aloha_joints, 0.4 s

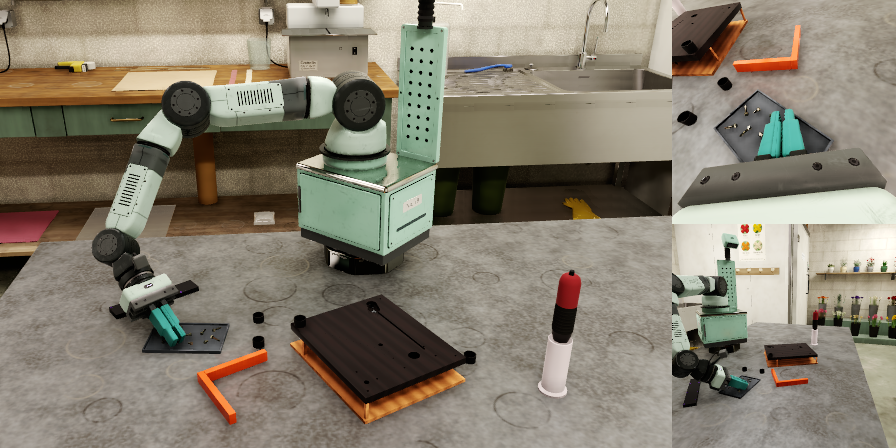R joints 42 86 34 72 20 54 49, 527 -51 21, 7 84 -54, 100 -9 0, 6. Camera 1141 840 712, -71 -58 -40, -63 78 0
[0.733, 1.493, 0.587, 1.264, 0.358, 0.943, 0.847, 0.06]

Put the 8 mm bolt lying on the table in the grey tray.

[0.732, 1.495, 0.587, 1.263, 0.358, 0.942, 0.846, 0.22]
